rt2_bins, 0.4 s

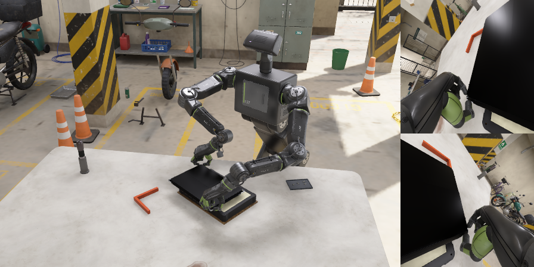R 432 -74 64, -11 -19 -97, 66 -75 7, 7, tips 17 31 107, 18 62 108, 6 45 62, -10 43 56, -22 42 51. L 662 208 64, 20 9 -98, -64 76 -6, 7, tips 17 -31 107, 18 -60 109, 6 -45 63, -10 -43 56, -22 -42 51. Base. Camera 1630 1100 1147, -63 -62 -47, -70 72 -1

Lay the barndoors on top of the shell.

0 113 144 125 127 129 130 255 128 128 128 128 128 128 128 128 128 128 128 128 128 128 128 110 147 124 128 128 129 255 128 128 128 128 128 128 128 128 128 128 128 128 128 128 128 128 128 128
